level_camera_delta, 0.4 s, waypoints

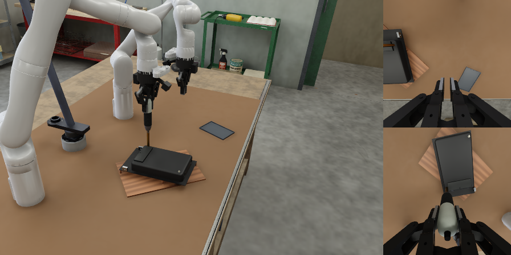R -135 575 1119, 0 100 -1, -46 -1 -89, 30. L -1 579 1304, 0 100 0, 33 0 94, 11. Camera 829, 3 51 86, 100 -6 0

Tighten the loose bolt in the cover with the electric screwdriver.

R500500500501500500490 L500500499
